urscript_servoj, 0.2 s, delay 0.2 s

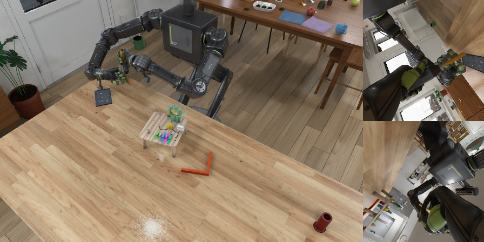R joints 65 48 -81 73 -9 86 -17, 466 -120 933, 27 96 7, -96 27 0, 0, tips 18 40 106, 19 53 108, 6 43 69, -10 41 62, -22 40 56. L joints 66 13 -48 90 103 -61 -119, 479 -142 1056, 50 -81 -30, 86 50 9, 0, tips 64 -97 78, 21 -38 82, 5 -30 64, -11 -29 60, -28 -39 69. Torso joints 348. Base. Camera 1253 895 1890, -55 -43 -71, -60 80 -2
servoj([1.1357, 0.8335, -1.4192, 1.2784, -0.1570, 1.5080, -0.3024]) # right
rq_move(255) # right
set_thumb([0.018, 0.040, 0.106]) # right
set_index([0.019, 0.053, 0.108]) # right
set_middle([0.006, 0.043, 0.069]) # right
set_ring([-0.010, 0.041, 0.062]) # right
set_little([-0.022, 0.040, 0.056]) # right
servoj([1.1440, 0.2220, -0.8403, 1.5791, 1.7979, -1.0661, -2.0757]) # left
rq_move(255) # left
set_thumb([0.064, -0.097, 0.078]) # left
set_index([0.021, -0.038, 0.082]) # left
set_middle([0.005, -0.030, 0.064]) # left
set_ring([-0.011, -0.029, 0.060]) # left
set_little([-0.028, -0.039, 0.069]) # left
set_torso([0.348])
set_base([0.000, 0.000, 0.0000])

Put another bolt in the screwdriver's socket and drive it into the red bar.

servoj([1.1536, 0.8953, -1.4742, 1.4203, -0.1853, 1.3114, -0.2430]) # right
set_thumb([0.018, 0.041, 0.105]) # right
set_index([0.019, 0.051, 0.107]) # right
set_little([-0.021, 0.040, 0.056]) # right
servoj([1.1425, 0.2783, -0.8904, 1.7089, 1.6023, -0.9297, -1.8429]) # left
set_thumb([0.064, -0.096, 0.080]) # left
set_index([0.021, -0.037, 0.078]) # left
set_middle([0.005, -0.031, 0.060]) # left
set_ring([-0.011, -0.031, 0.057]) # left
set_little([-0.028, -0.039, 0.068]) # left
set_torso([0.350])
set_base([0.000, 0.000, 0.0001])
